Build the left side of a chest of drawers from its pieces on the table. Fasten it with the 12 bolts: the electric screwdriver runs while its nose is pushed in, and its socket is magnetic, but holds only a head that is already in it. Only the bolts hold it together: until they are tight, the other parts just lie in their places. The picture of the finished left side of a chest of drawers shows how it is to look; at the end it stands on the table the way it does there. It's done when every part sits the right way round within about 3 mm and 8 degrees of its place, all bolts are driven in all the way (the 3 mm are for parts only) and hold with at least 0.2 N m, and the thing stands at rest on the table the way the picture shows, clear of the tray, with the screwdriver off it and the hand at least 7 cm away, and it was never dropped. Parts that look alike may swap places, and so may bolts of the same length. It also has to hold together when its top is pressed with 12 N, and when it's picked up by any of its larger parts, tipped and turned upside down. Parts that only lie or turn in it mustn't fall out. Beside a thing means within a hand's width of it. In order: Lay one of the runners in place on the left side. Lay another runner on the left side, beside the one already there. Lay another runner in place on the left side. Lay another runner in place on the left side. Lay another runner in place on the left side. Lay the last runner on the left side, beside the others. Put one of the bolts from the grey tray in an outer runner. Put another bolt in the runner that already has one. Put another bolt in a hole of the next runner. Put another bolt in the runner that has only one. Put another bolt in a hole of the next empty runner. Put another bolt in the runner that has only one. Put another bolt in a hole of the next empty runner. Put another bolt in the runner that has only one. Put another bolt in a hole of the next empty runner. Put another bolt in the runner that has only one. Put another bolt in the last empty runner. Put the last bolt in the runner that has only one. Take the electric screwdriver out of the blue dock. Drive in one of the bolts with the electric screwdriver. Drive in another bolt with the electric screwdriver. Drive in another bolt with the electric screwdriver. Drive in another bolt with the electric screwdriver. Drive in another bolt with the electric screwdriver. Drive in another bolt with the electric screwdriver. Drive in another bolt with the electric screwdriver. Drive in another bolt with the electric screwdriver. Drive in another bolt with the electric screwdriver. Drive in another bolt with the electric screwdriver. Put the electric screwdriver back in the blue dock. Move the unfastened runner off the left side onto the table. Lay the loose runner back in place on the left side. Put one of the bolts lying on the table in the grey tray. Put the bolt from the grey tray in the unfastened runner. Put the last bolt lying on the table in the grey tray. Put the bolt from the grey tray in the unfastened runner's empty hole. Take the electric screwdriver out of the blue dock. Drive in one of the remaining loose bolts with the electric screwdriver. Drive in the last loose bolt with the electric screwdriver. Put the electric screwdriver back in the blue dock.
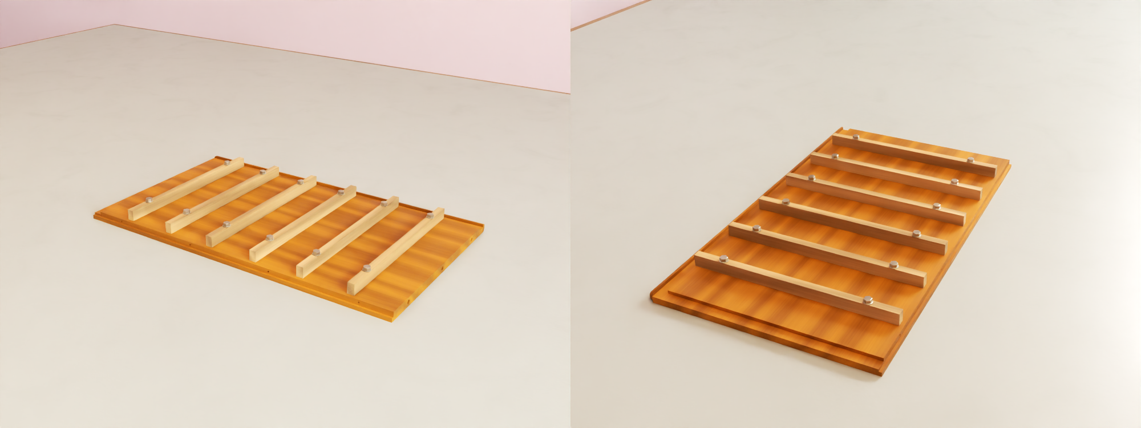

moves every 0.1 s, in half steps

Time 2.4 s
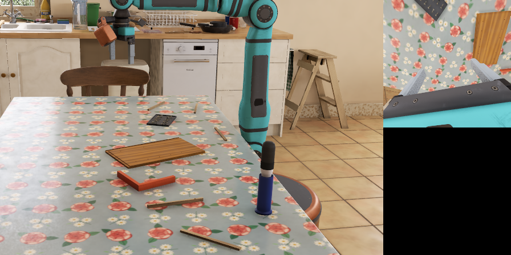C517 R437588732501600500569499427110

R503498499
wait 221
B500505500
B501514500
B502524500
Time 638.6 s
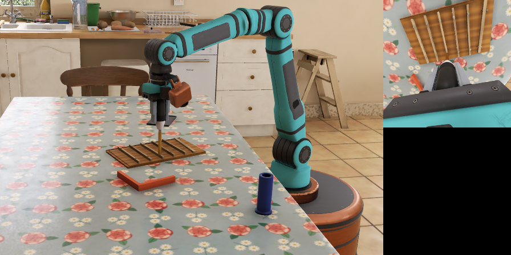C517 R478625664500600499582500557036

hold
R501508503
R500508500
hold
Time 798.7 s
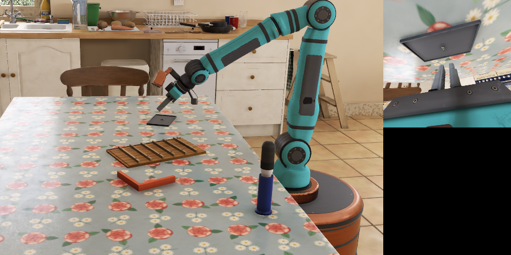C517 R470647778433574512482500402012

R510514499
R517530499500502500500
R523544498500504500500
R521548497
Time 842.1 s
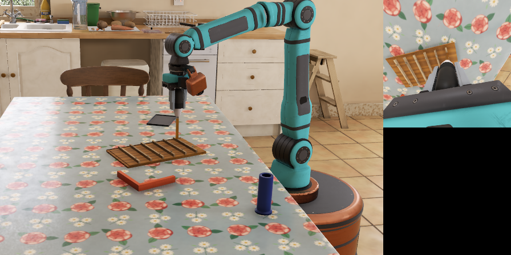C517 R492625707500600498585501553036

hold
R502506504
hold
hold
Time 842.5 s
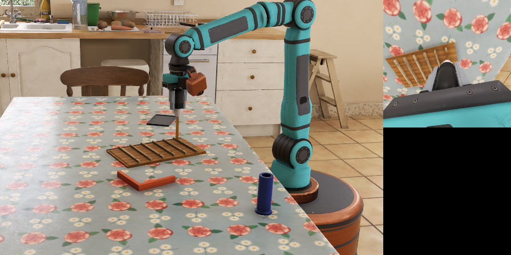C517 R492626707500600498585501553036

hold
hold
hold
hold
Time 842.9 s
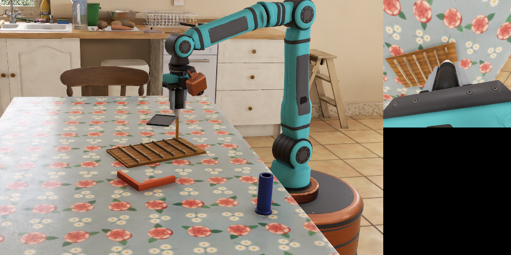C517 R492626707500600498584501553036

hold
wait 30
R503502502
R504498498
R506496494504500500500
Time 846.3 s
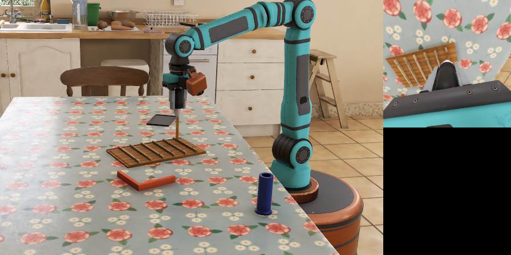C517 R492625707500600499585501553036

R509496489508500503500
R515498484511500505500
R520500480515500507500
R522502476518500509500
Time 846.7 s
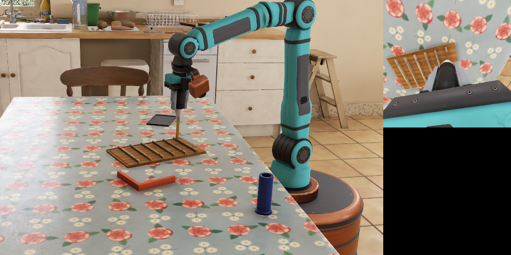C517 R493625705495600507585500553036

R522502474518500509500
R522504474520500510500
R519504474520500510500
R521506475518500512500
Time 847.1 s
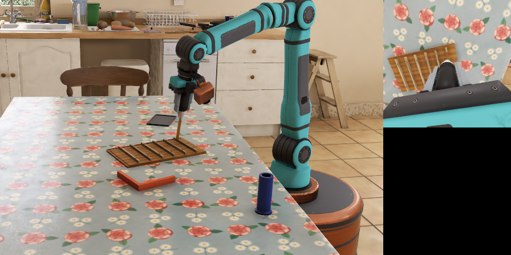C517 R495625701489598519585500553036

R520506477518500512500
R519508479518500512500
R515508481518500512500
R513508484517500511500
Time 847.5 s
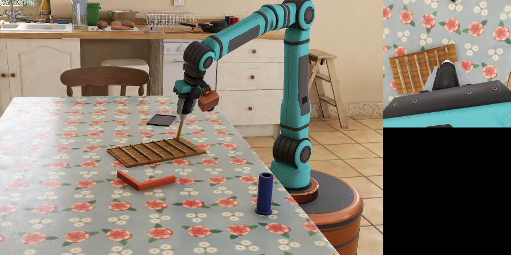C517 R498626698481593530584500554036

R509504489513500509500
R506500494510500506500
R504496498507500504500
R503492499
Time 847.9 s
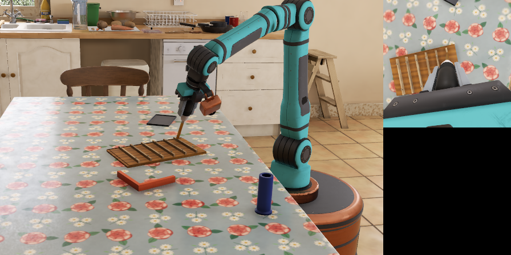C517 R499627696478590536584499554036

R506486499
R503478499497500498500
R502470501487500491500
R503468495478500486500
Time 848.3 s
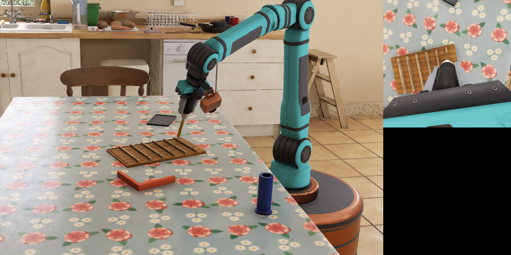C517 R499624696479592534585499553036

R510470485475500484500
R519476470473500483500
R530482457475500484500
R535486449475500484500
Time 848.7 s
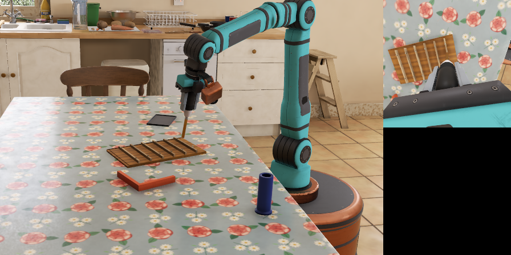C517 R502621691488597521585499553036

R539488444476500485500
R536490445476500485500
R534492448478500486500
R525494461478500486500
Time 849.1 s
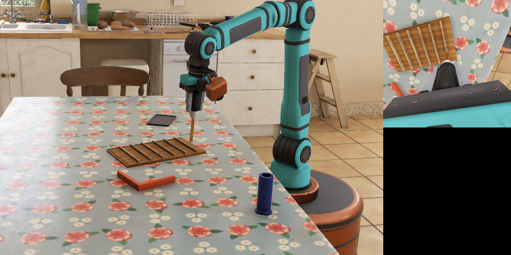C517 R507620683494599510585499553036

R516494475480500487500
R508494488485500490500
hold
R503496499
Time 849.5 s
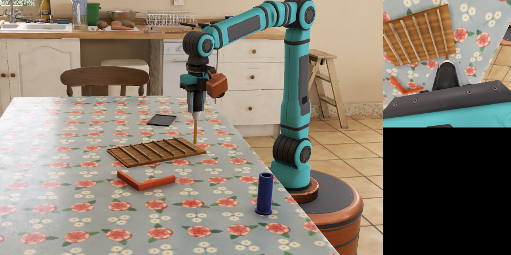C517 R508620680500600501585500553036

hold
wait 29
R500496504
R495500508
R492502512
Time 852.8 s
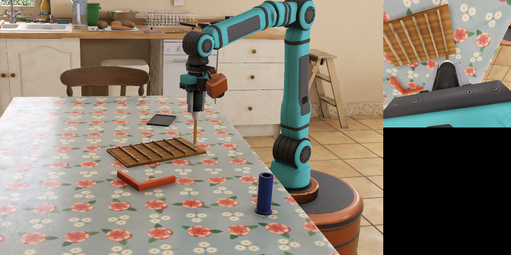C517 R508620680500600500585500553036

R490504515
R491504513
R494504510
R496502507
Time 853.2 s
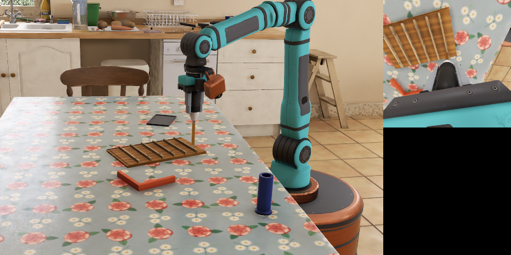C517 R507621682500600500585499553036

hold
hold
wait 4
R504502500
R504510500
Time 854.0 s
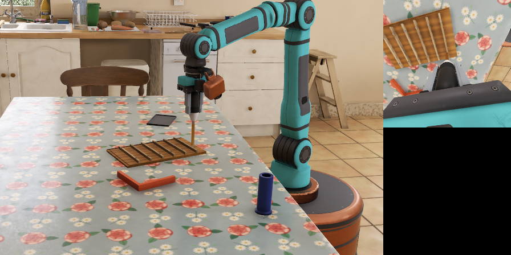C517 R506622682500600500585500553036

R504512500
hold
hold
hold
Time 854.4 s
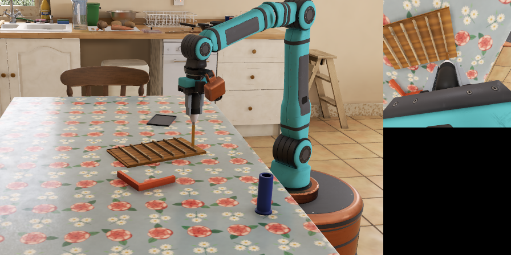C517 R507623682500600500585500553036

hold
R502502501
hold
R502504501
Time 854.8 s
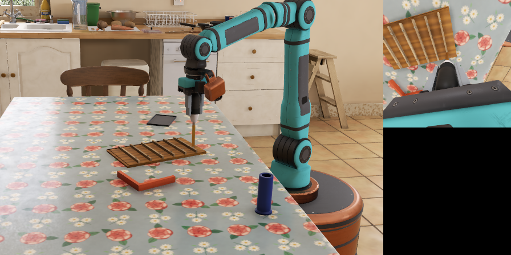C517 R507623682501600500585499553036

hold
R502506501
R502506501
hold
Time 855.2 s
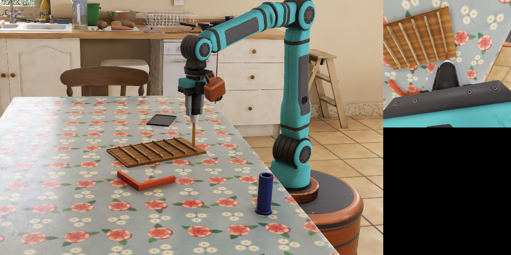C517 R507624682501600500585499553036

R502506501
R502506501
hold
R502506501
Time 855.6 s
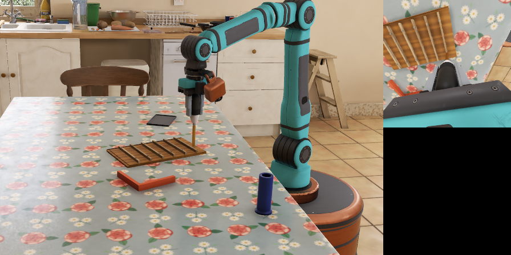C517 R507624682501600500585499553036

hold
R502506501
hold
hold
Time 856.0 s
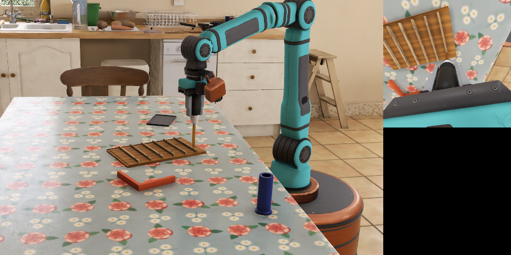C517 R507624682500600500585499553036

R502506501
hold
hold
hold
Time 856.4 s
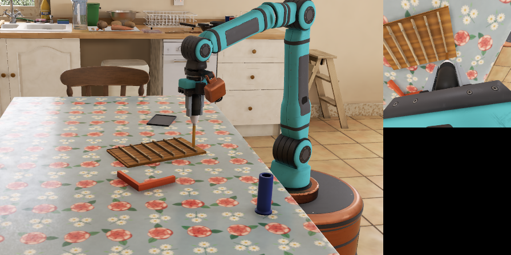C517 R507624682500600500585499553036

R502506501
hold
hold
hold
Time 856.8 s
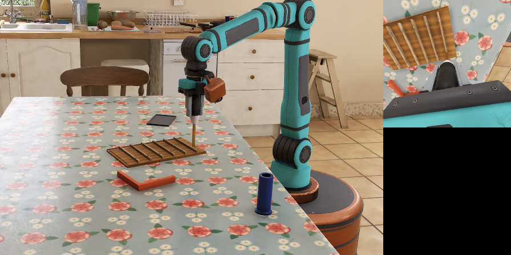C517 R507624682500600500585499553036

hold
hold
hold
hold
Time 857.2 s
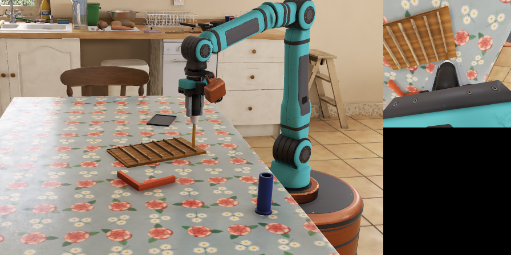C517 R507624682500600500585499553036

R501506503
hold
hold
hold
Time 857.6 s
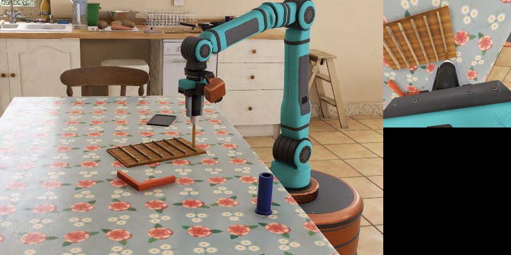C517 R507625682501600500585500553036

R499506502500500500500
hold
R502506501
R502506501
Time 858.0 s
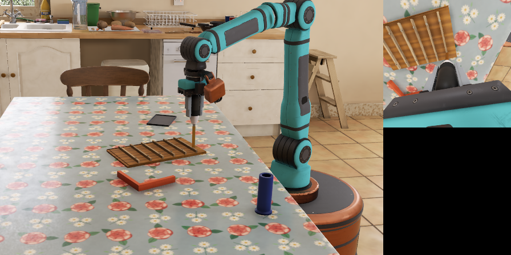C517 R507625682501600500585499553036

hold
hold
R500506500
hold
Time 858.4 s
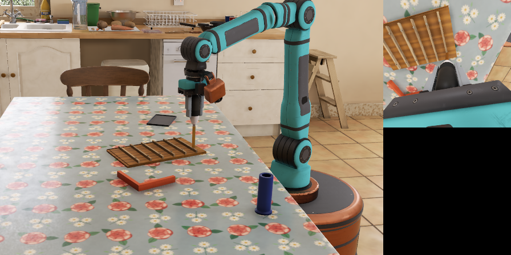C517 R507625682501600500585499553036

hold
hold
R499506502
R501506503
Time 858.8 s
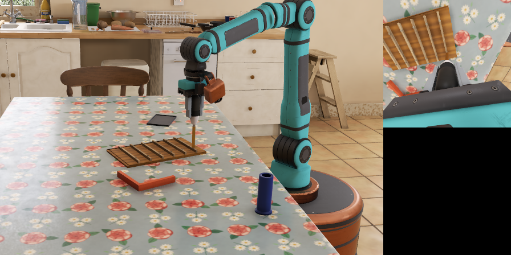C517 R507625682501600500585499553036

hold
hold
R502506501
hold
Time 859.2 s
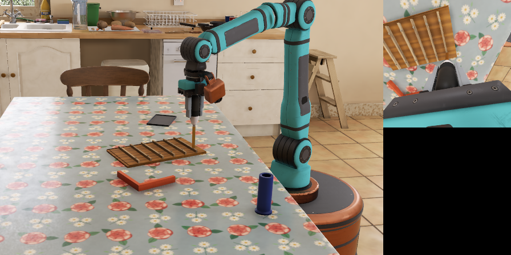C517 R507625682501600500585499553036

hold
R502506501
hold
R502506501
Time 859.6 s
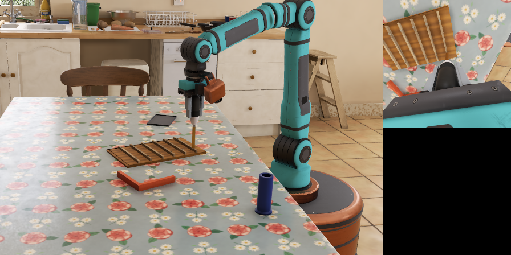C517 R507625682501600500585499553036

hold
hold
R502506501
hold
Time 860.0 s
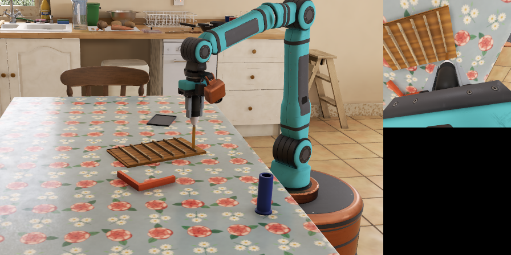C517 R507625682501600500585499553036

hold
R502506501
hold
hold
